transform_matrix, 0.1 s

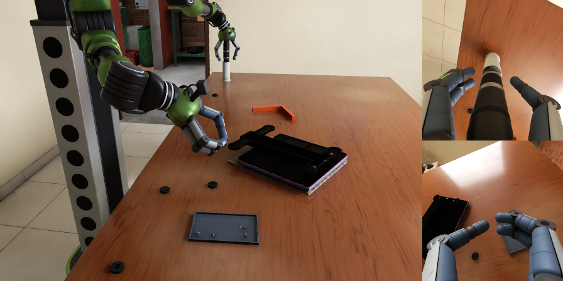R 441 -410 191, 75 -2 -66, -17 -97 -15, 10, tips 0 -14 130, 12 13 131, -12 13 131. L 265 754 125, 0 -2 -100, 97 26 -1, 62, tips 0 40 145, 12 -39 147, -12 -39 147. Base. Camera 546 -1067 511, -18 89 -42, 98 19 -2
right matrix: 0.643 -0.168 0.748 0.441 -0.226 -0.974 -0.025 -0.410 0.732 -0.153 -0.664 0.191; gripper: 0.010; thumb: 0.000 -0.014 0.130; index: 0.012 0.013 0.131; middle: -0.012 0.013 0.131
left matrix: -0.258 0.966 -0.001 0.265 0.966 0.258 -0.024 0.754 -0.023 -0.007 -1.000 0.125; gripper: 0.062; thumb: 0.000 0.040 0.145; index: 0.012 -0.039 0.147; middle: -0.012 -0.039 0.147
base: 0.000 0.000 0.000

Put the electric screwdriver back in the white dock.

right matrix: 0.643 -0.168 0.748 0.441 -0.227 -0.974 -0.023 -0.410 0.732 -0.155 -0.664 0.191; gripper: 0.009; thumb: 0.000 -0.013 0.130; middle: -0.012 0.012 0.131
left matrix: -0.259 0.966 -0.001 0.265 0.966 0.259 -0.024 0.754 -0.023 -0.008 -1.000 0.147; gripper: 0.072; thumb: 0.000 0.045 0.145; index: 0.012 -0.045 0.147; middle: -0.012 -0.044 0.147
